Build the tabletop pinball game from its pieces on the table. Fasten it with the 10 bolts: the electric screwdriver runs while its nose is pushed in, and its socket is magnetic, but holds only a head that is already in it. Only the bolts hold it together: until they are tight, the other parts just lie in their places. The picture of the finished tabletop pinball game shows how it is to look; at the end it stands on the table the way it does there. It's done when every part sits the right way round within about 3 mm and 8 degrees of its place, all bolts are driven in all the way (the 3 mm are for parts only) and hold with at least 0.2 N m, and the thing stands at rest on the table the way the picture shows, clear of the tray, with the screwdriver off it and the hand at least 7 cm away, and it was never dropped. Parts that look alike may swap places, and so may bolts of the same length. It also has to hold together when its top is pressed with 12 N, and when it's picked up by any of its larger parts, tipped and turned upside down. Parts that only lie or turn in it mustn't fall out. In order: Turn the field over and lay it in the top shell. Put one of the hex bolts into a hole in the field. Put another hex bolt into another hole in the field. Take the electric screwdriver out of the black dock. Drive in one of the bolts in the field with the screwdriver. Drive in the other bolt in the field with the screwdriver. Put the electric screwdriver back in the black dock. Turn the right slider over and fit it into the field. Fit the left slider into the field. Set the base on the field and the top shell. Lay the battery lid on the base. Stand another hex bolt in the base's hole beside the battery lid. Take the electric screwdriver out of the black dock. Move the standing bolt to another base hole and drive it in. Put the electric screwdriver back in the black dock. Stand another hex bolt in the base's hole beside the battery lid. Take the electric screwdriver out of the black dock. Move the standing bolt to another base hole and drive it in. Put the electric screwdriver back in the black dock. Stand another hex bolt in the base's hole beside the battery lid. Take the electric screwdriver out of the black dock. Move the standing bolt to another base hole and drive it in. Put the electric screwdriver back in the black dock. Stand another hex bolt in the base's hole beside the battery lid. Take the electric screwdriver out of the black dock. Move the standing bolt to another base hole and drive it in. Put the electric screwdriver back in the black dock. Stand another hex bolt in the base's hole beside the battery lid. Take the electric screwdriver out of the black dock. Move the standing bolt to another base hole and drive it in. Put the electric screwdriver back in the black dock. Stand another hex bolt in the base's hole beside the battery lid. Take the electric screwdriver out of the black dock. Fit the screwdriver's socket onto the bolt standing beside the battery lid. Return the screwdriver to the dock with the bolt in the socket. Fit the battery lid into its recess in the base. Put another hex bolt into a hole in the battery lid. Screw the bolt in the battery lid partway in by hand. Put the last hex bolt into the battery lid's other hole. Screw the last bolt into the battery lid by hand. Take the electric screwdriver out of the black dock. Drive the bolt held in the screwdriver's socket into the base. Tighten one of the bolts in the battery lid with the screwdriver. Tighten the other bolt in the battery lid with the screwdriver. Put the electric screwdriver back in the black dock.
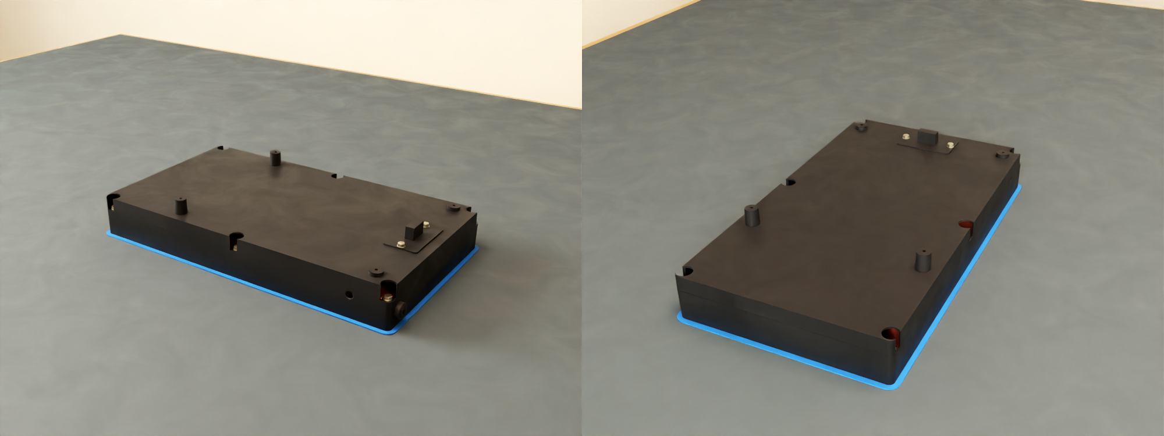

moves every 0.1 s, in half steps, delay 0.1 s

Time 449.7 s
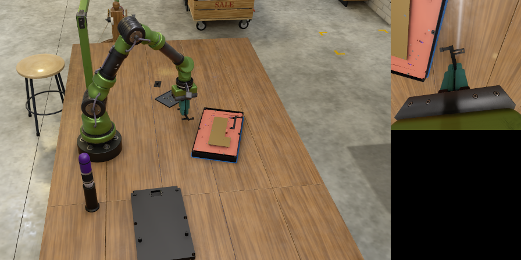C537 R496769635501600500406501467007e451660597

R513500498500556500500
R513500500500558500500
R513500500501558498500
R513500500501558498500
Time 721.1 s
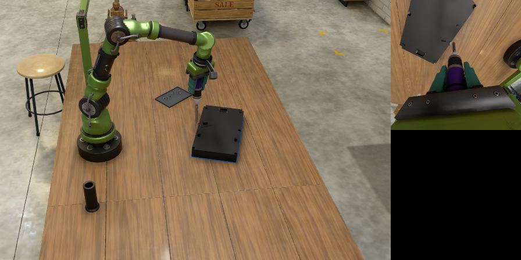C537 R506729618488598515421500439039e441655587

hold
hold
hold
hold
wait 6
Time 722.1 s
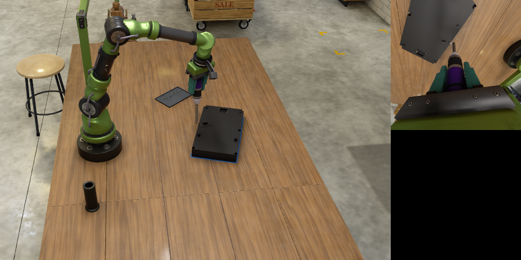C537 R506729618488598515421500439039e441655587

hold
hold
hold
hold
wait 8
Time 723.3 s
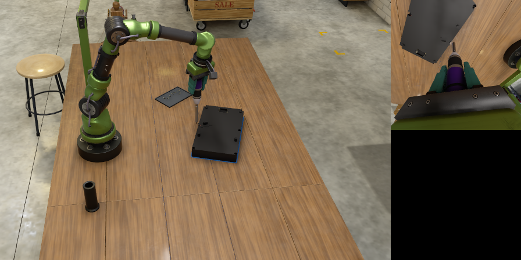C537 R506729618488598515421500439039e441655587

hold
hold
hold
hold
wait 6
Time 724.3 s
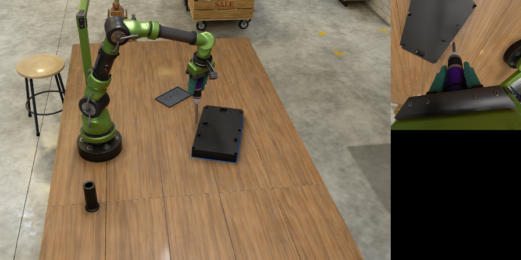C537 R506729618488598515421500439039e441655587

hold
hold
hold
hold
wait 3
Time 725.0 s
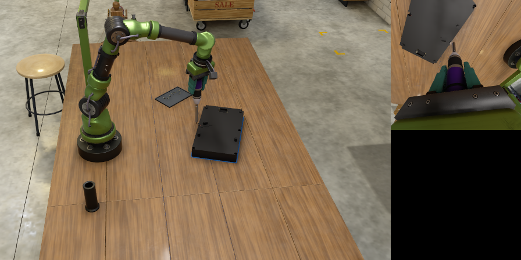C537 R506729618488598515421500439039e441655587

hold
hold
hold
hold
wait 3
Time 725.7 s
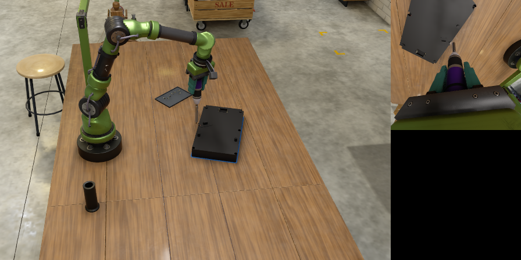C537 R506729618488598515421500439039e441655587

hold
hold
hold
hold
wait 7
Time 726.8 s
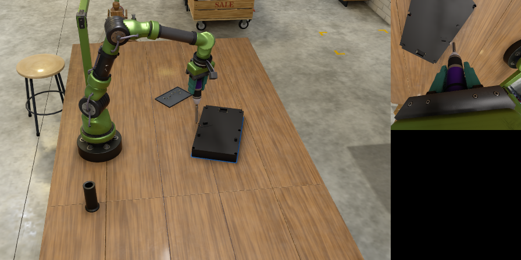C537 R506729618488598515421500439039e441655587

hold
hold
hold
hold
hold
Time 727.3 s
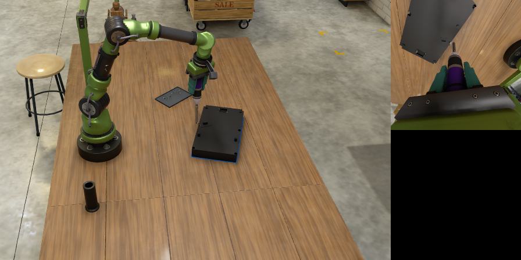C537 R506729618488598515421500439039e441655587

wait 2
R504498508500496500500
R506498521500490500500
R509496537500484500500
R513498550500480500500
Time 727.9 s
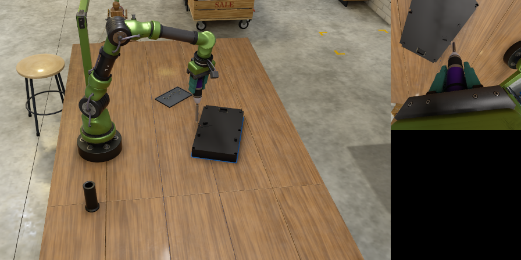C537 R507729620487598515423500436039e443656587

R516498566500474500500
R519498578500470500500
R522500583500470500500
R520502582503470499500
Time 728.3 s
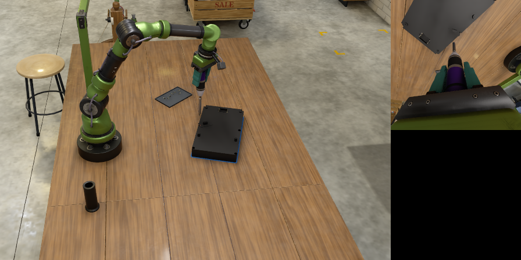C537 R510729634484598512437499422039e452660590

R518502575503470499500
R517500564500474500500
R514504553500480500500
R512506542501484498500
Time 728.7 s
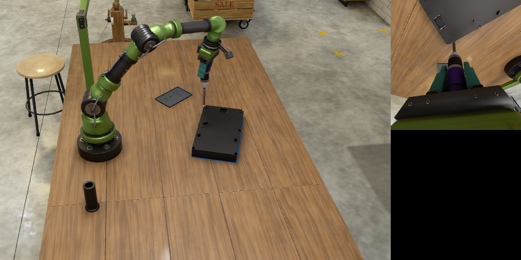C537 R514730650482598508455499410039e463668599

R507510525
R503514509500496500500
R500512500
hold
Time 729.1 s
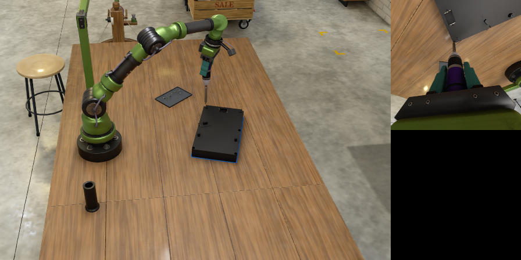C537 R516732656482598507463499407039e467671603

hold
hold
hold
hold
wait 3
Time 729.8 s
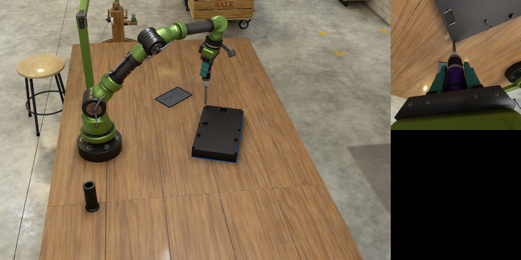C537 R516733656482598507463499407039e467671603

hold
hold
hold
hold
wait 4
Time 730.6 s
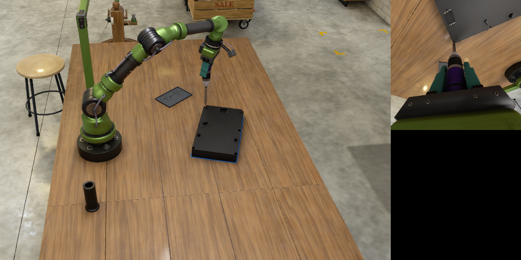C537 R516733656482598507463499407039e467671603

hold
hold
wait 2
R500500500
R498508499
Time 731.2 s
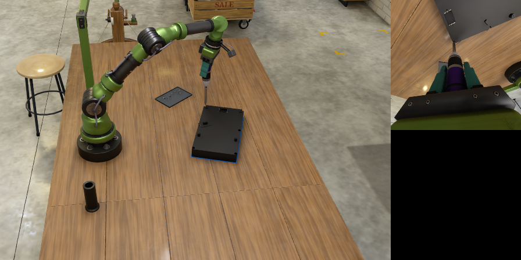C537 R516733656482598507463499407039e467671603

R498514499
R500510500
R500504500
hold
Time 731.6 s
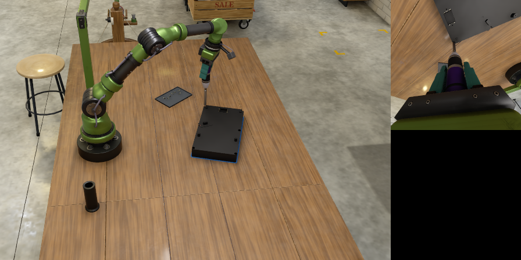C537 R515735656482598507463499407039e467672602

R500500500
hold
hold
hold
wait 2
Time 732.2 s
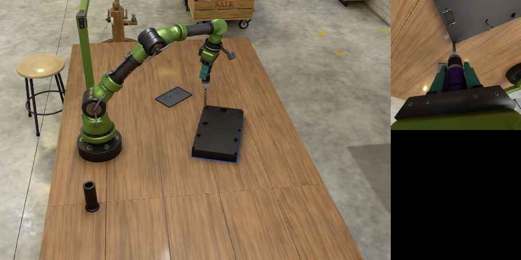C537 R515736656482598507463499407039e467672602

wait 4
R500500500
R500502500
R500502500
R503502499
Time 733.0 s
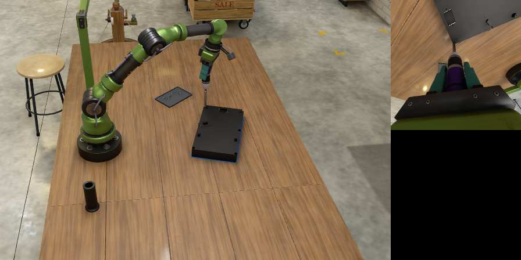C537 R515736656482598507463499407039e467672602

hold
R500498500
R497498501
R496498501
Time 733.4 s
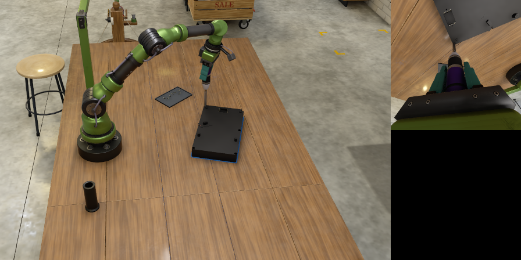C537 R516737656482598507463499407039e467672602

R496498499
R499498496
R502498494
R503498497
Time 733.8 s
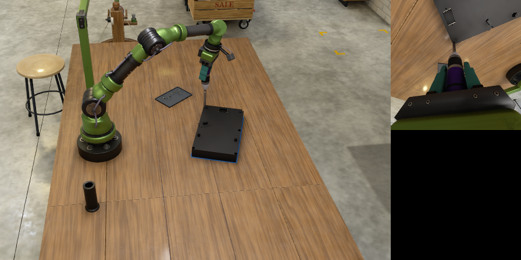C537 R515737656482598507463500407039e467671602

R504498499
R506498502
R503498503
R500498506
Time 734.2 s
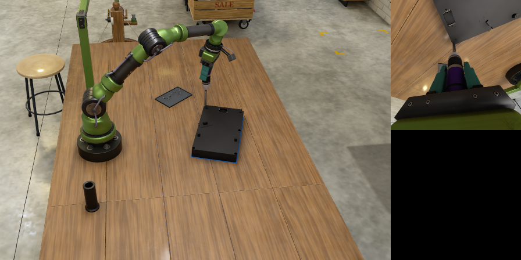C537 R516737656481598507463499407039e468672602

R496498505
R493498502
R495498496
R498498493
